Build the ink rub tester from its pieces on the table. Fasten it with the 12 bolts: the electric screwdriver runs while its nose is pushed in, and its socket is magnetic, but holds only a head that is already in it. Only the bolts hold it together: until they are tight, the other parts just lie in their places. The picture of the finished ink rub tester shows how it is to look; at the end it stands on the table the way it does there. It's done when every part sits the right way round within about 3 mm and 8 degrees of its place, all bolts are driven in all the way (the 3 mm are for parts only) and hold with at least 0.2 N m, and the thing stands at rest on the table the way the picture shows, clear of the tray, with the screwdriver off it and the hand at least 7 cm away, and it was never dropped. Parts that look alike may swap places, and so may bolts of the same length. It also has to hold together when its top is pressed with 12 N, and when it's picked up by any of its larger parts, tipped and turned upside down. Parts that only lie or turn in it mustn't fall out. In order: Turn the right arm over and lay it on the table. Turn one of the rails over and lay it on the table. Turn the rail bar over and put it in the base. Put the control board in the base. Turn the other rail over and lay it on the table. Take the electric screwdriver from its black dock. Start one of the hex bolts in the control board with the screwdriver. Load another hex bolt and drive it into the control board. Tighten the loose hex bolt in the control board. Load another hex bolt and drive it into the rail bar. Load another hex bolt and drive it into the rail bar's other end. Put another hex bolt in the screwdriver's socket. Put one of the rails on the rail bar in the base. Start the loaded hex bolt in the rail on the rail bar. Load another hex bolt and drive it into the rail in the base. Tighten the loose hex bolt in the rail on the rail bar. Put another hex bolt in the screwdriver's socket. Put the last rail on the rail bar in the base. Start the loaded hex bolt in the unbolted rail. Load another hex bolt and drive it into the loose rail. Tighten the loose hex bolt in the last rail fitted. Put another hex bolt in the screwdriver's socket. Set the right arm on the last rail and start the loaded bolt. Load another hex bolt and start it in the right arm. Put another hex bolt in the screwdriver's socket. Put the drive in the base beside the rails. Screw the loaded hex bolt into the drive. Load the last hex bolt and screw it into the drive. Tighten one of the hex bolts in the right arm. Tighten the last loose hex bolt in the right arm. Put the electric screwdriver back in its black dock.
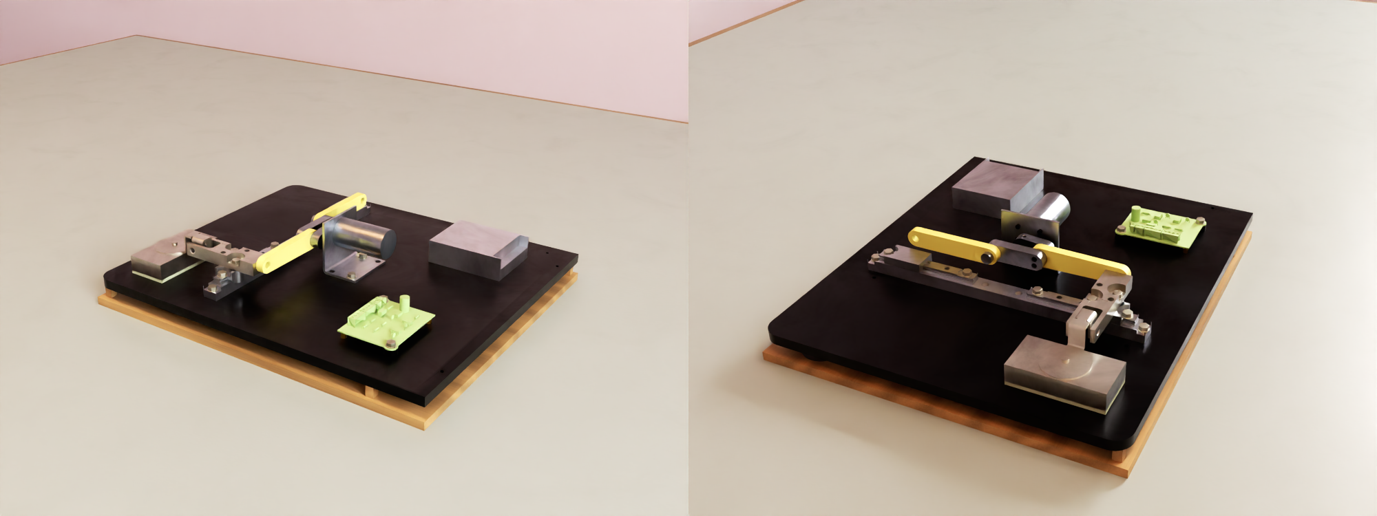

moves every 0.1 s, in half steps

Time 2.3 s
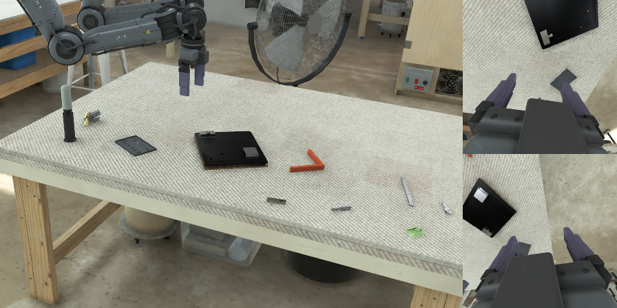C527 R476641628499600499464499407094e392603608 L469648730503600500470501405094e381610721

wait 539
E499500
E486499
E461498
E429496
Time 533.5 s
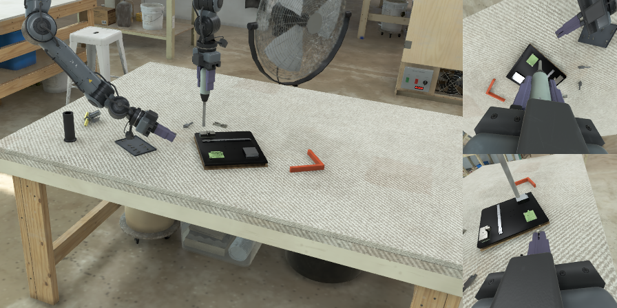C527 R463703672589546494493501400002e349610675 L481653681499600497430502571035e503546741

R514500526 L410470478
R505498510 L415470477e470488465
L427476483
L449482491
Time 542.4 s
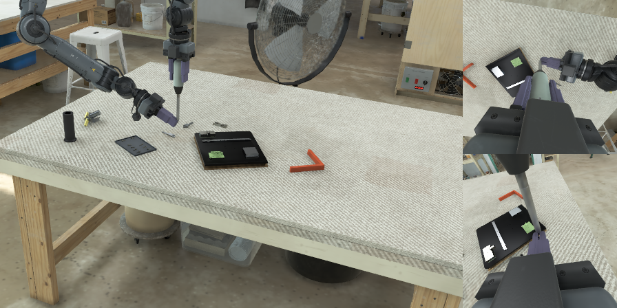C527 R463690674584546471467500406002e342613680 L460647676500600497407501536035e496549734

L500500500
hold
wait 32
R500500500500500500515
R500500500500500500509
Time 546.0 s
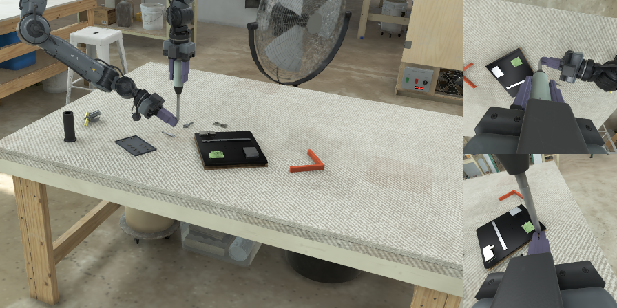C527 R463690674584546471467500406002e342613680 L460647676500600497407502536035e496549734

hold
hold
hold
hold
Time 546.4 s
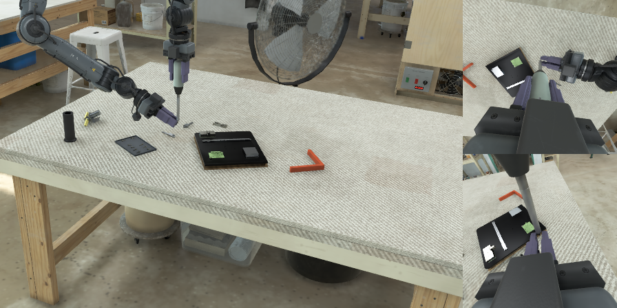C527 R463690674584546471467501406011e342613680 L460647676500600497407502536035e496549734

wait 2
R494502500
R485506505
R472516510499498504504
R461526513498494511500
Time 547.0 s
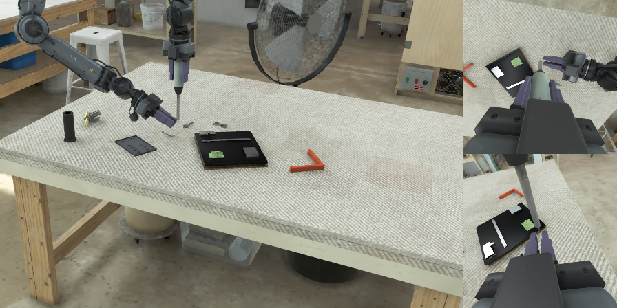C527 R460692675584547471468500405011e340613680 L460647676500600497407502536035e496549734

R457530515496486523503 L503502503
R460532518493478537500 L509506511500504500500
R463532518493472547500 L517512523500508500500e516498515
R461532519493470550500 L526520537500514500500
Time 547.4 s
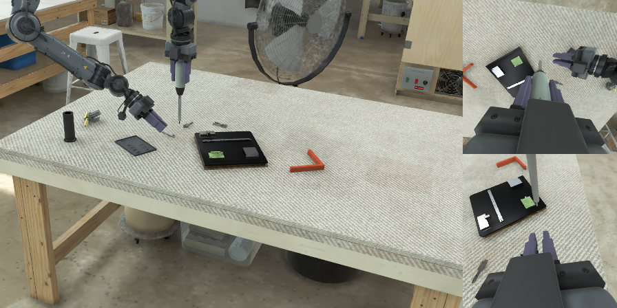C527 R450699679573566481484489402015e336609674 L462649679500600497408502539035e498549736

R457530518491470551500 L534526549500520500500
R456528516491470551503 L541534559500524500500
R455528514491470551505 L545536567500526500500
R455528514491470551500 L546536571500526500500e538500553
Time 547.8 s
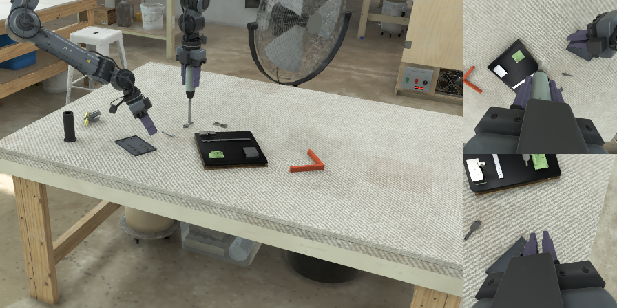C527 R439706683547588489512481403014e340606667 L471656692500600496416502555035e506551746

R454528515490472553507 L546534571501526501500
R455528514490472553500 L546536568500524500500
R455528514491470551500 L538540556500520500500
R455524514491470551500 L524540536500514500500
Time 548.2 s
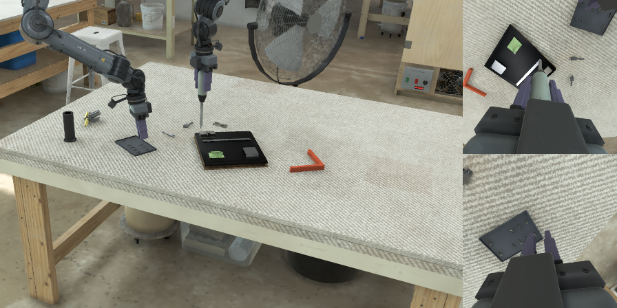C527 R428712686513599489540485410021e351608670 L481665707499600497427502569035e512552757

R457520512490472550503 L512534516
R461520513491476546500 L503526506
R469516510493480537500 L500516500
R479510505496486526500
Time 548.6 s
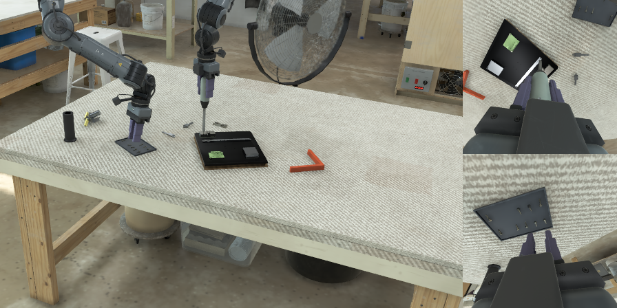C527 R419716688483597482560496420024e364610679 L482672709499600497429502571035e512555758

R490506502498494514500
R497502500
R500500500
hold
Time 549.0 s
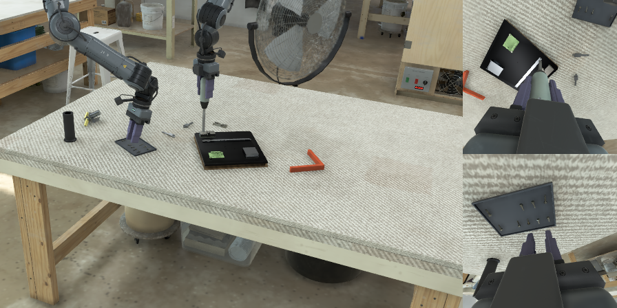C527 R417717688478596481562499422024e367610681 L482672709499600496429502571035e512556758

L500498500
hold
hold
hold
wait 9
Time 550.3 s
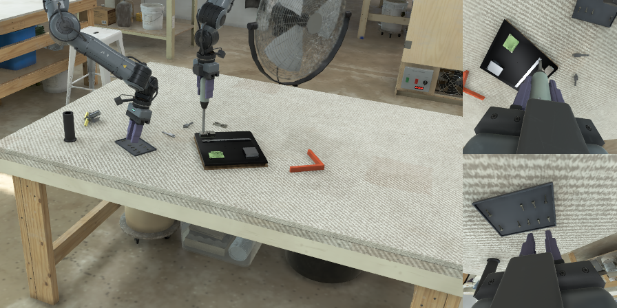C527 R417717688478596481562499422024e367610681 L482672709499600497429502571035e512556758

hold
hold
hold
hold
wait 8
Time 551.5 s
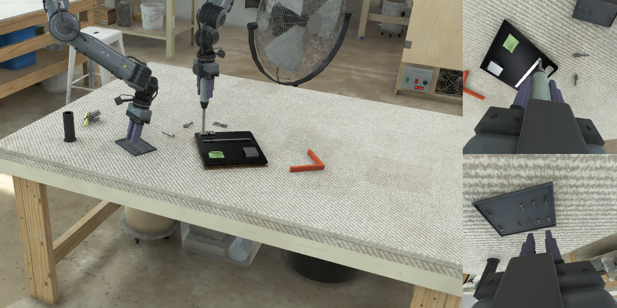C527 R417717688478596481562499422024e367610681 L482672709499600497429502571035e512556758

hold
hold
hold
hold
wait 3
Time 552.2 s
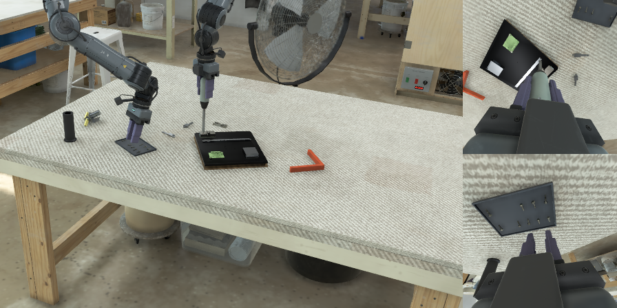C527 R417717688478596481562499422024e367610681 L482672709499600497429502571035e512556758

hold
hold
hold
hold
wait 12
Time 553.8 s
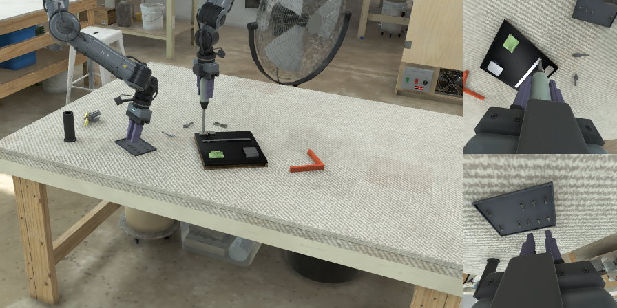C527 R417717688478596481562499422024e367610681 L482672709499600497429502571035e512556758

hold
hold
hold
hold
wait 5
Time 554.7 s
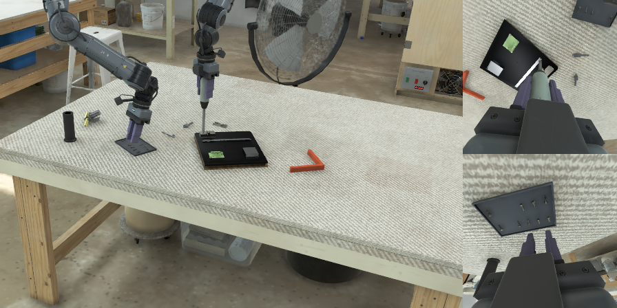C527 R417717688478596481562499422024e367610681 L482672709499600497429502571035e512556758

hold
hold
hold
hold
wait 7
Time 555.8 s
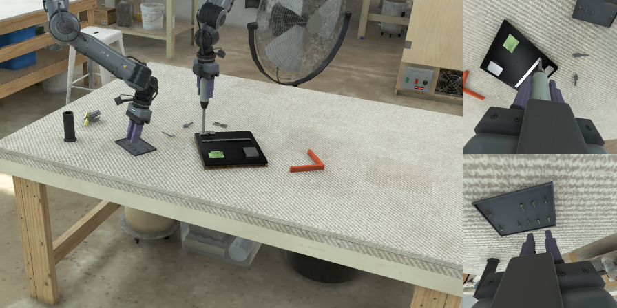C527 R417717688478596481562499422024e367610681 L482672709499600497429502571035e512556758

hold
hold
hold
hold
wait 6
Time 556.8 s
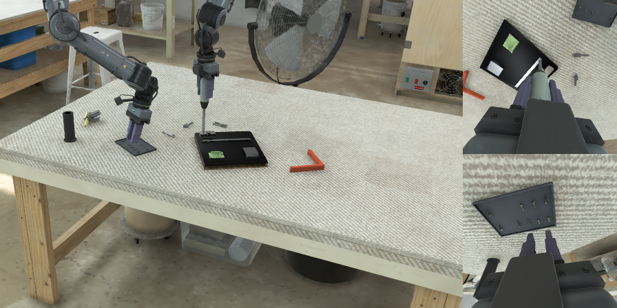C527 R417717688478596481562499422024e367610681 L482672709499600497429502571035e512556758

hold
hold
hold
hold
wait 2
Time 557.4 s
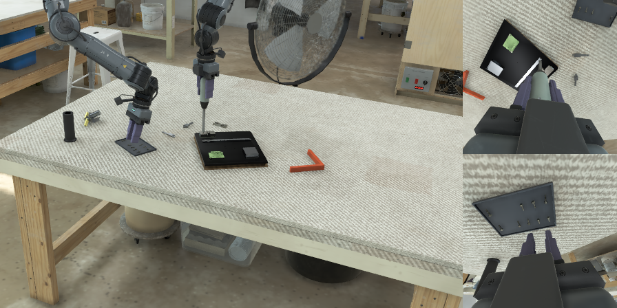C527 R417717688478596481562499422024e367610681 L482672709499600497429502571035e512556758

hold
hold
hold
hold
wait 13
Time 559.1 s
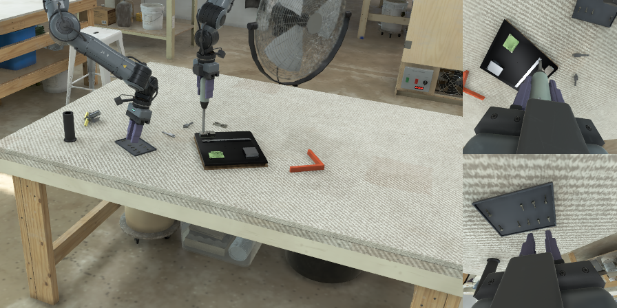C527 R417717688478596481562499422024e367610681 L482672709499600497429502571035e512556758

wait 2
R500500500500498500494
R500506500 L501504501
R501516499500496500485 L503510503
R501526499500494500500 L502518504
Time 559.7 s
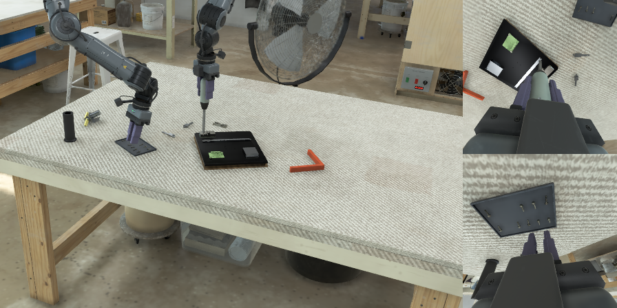C527 R417718688478595480564499423011e368610682 L482673709499600497429502571035e512556758

R500530497500494500500 L501524501e494510492
R500528497499494499500e517496502 L501522501
R500520500 L501512499
R501510501 L500506500
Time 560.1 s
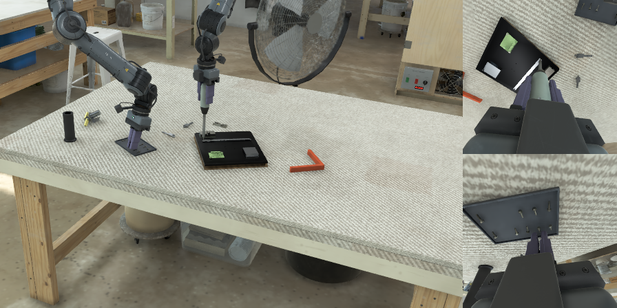C527 R418724688479595479567498425007e372609682 L482678709499600497429502571035e510558757

hold
R499500499 L500498500
hold
hold
hold
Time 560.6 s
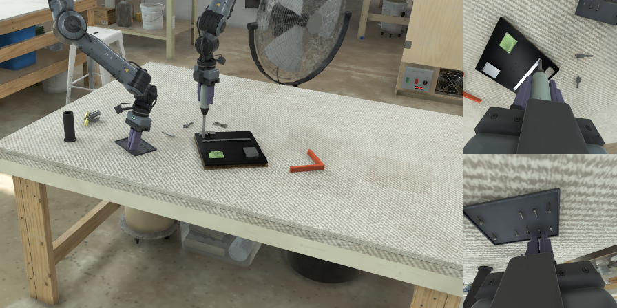C527 R417725688479595479566498425007e372610682 L482678709499600497429502571035e510559757

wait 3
R500502500
R501504499 L501500499
R501504499 L501502499
R501504499 L500502500
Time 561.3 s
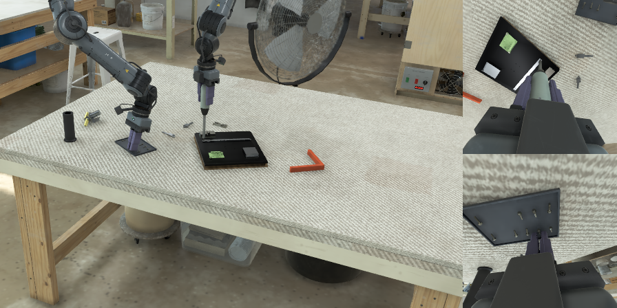C527 R417725687479595479566498425007e372610683 L483678709499600497429502571035e510559757

R500504500 L500504500
R500504500 L500504500
R500504500 L500502500
hold
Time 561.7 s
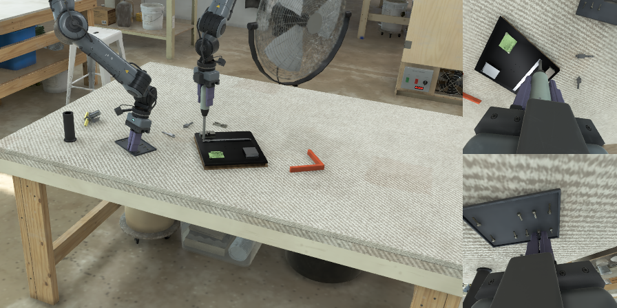C527 R417726687479595479566498425007e373610683 L482679709499600496429502571035e510560757

hold
R501502501501500501493
hold
hold
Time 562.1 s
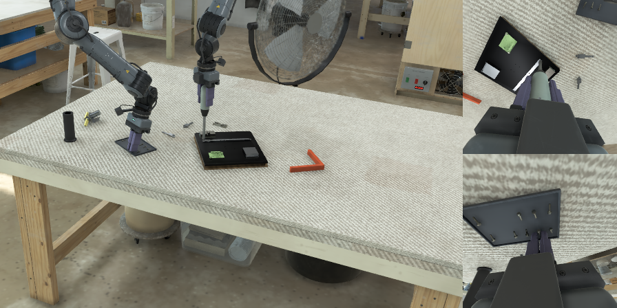C527 R417726687478595479567499425007e373609683 L482680709499600496429502571035e510560757

hold
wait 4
R499502501
hold
hold
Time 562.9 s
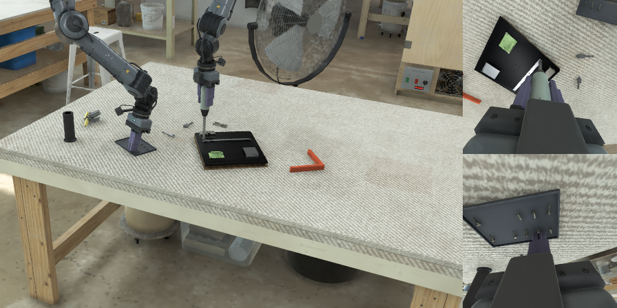C527 R418726687479595479567499425002e373609683 L483679709499600496429502571035e510560757

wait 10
L500502500
L499502499
L499502499
L500502500
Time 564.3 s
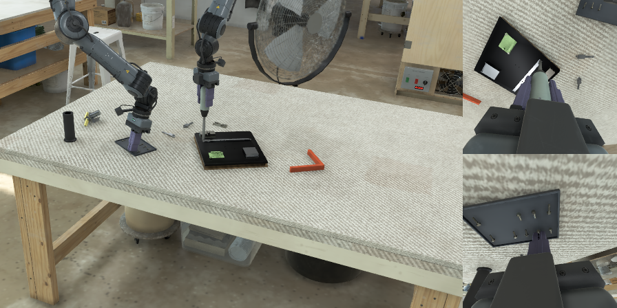C527 R418726687479595479567499425002e373609683 L482680709499600496429502571035e509560756

hold
L500500500
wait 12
L500502500
L499504501
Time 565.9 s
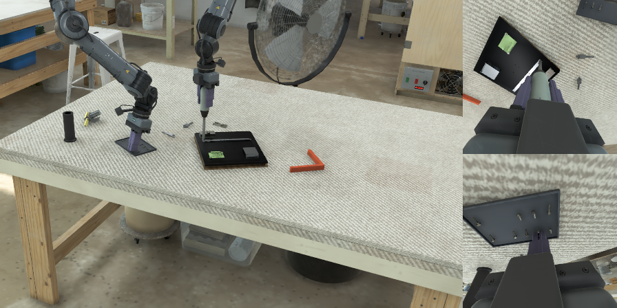C527 R417726687479595479567499425002e373609683 L482680709499600497429502571035e509560756

L500506503
L500506503
L499506501
L499506501
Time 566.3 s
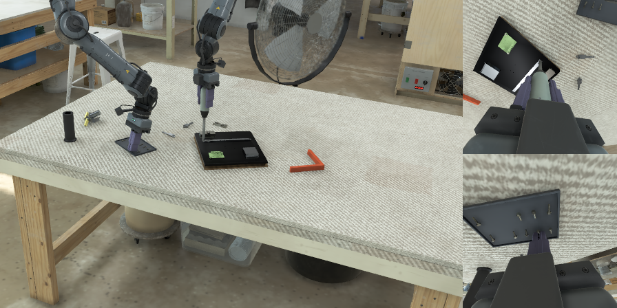C527 R418726687478595479567499425002e373609683 L482681709499600496429502571035e509561756

L499506501
L500506500
hold
hold
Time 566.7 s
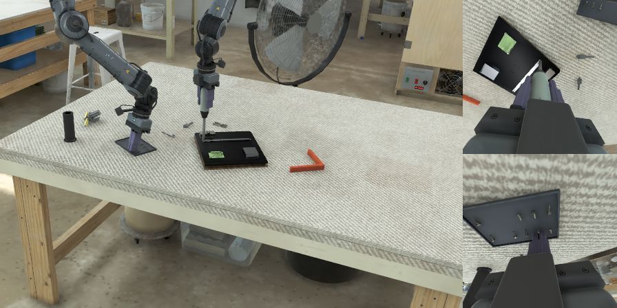C527 R417726687478595479567499425002e373609683 L482681709499600497429501571035e509561756

hold
L500506500
hold
hold
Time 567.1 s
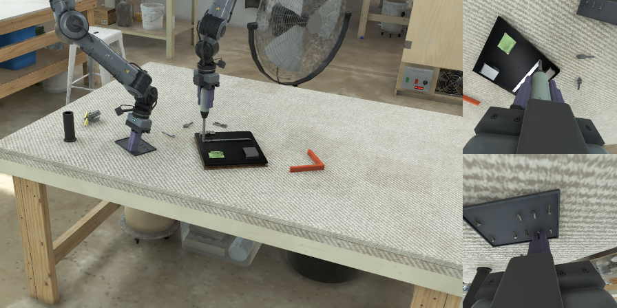C527 R417726687478595479567499425002e373609683 L482681709499600497429501571035e509561756

L499506501
hold
hold
hold
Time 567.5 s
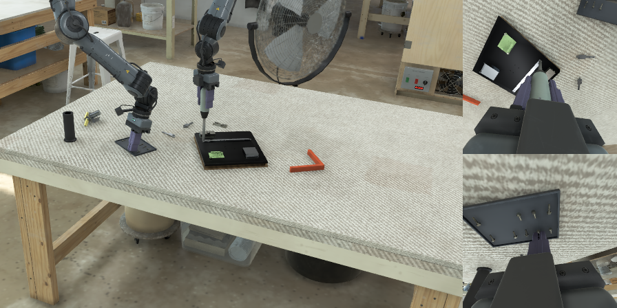C527 R417726687478595479567499425002e373609683 L482681709499600497429501571035e509561756

hold
hold
hold
hold
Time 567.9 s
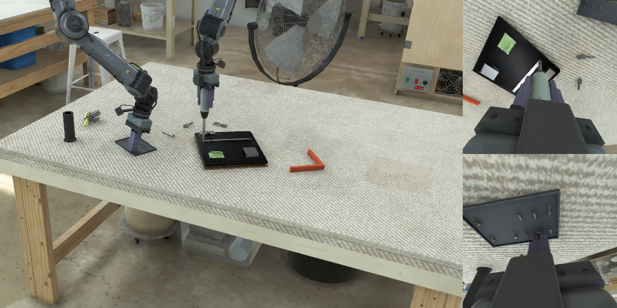C527 R417726687478595479567499425002e373609683 L482682709499600497429501571035e509561756

hold
hold
hold
hold
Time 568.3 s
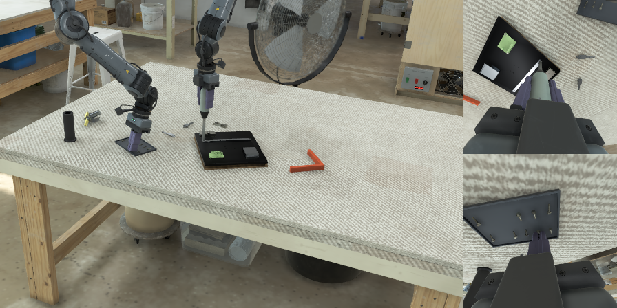C527 R417726687478595479567499425002e373609683 L482682709499600497429501571035e509561756

hold
hold
hold
R499494501 L501506501
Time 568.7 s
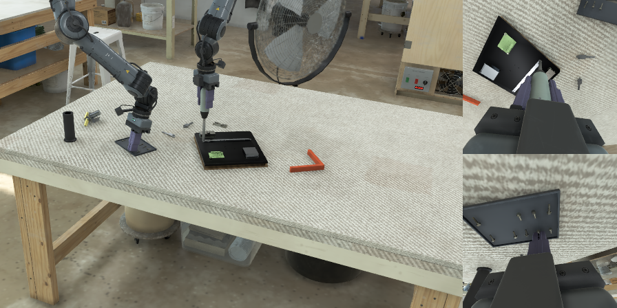C527 R417726687479595479567499425002e373609683 L482682709499600497429502571035e509561756

R499482501 L500508500
R503468497500502497500 L499508501
R504462493503504494500
R508466483505506486500
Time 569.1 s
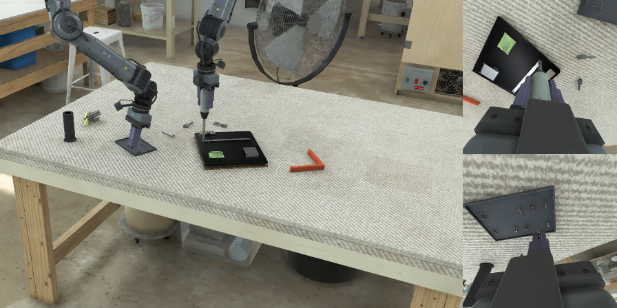C527 R418720687481596480565498424002e368609680 L482682709499600497429502571035e509562756

R513478474507512477500
R515486471511514473500
R520490472511514470500
R521490471511514470500 L500508500
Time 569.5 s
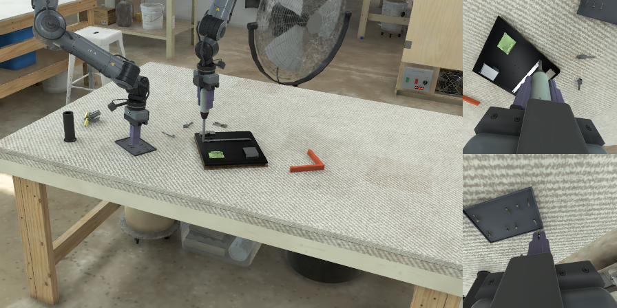C527 R422716681498599488557491418002e357607671 L482682709499600497429502571035e509562756

R521490471513516468500
R521488468511516467500
R520488469510514468500
R520488469511514470500 L500508500
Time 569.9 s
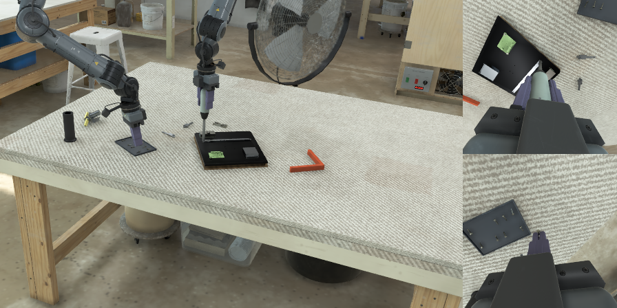C527 R428714674521598495544486411002e346604665 L482682709499600497429501571035e509562756

R518488468513514468500
R517488467510516468500
R515488468510516468500 L499508501
R518488468511514470500
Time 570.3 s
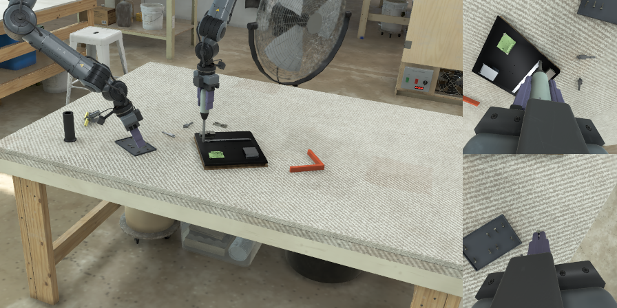C527 R432711668543590499530485406002e338603663 L482683709499600497429501571035e508562756

R520490466511514470500
R518490468511516467500e480500504
R517488469510516468500
R517486469511516470500
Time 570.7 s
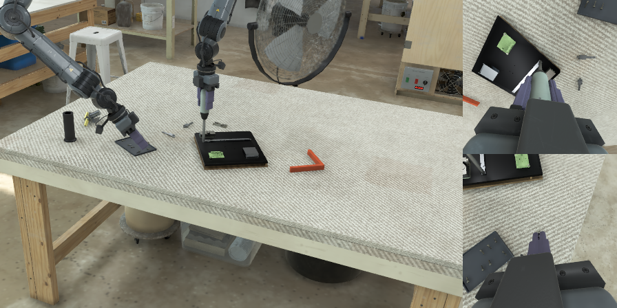C527 R437708661563578500515488402002e333603664 L482683709499600497429501571035e508562756

R518486468511514470500
R515486465510514468500
R517484464510516468500
R515484465511516470500
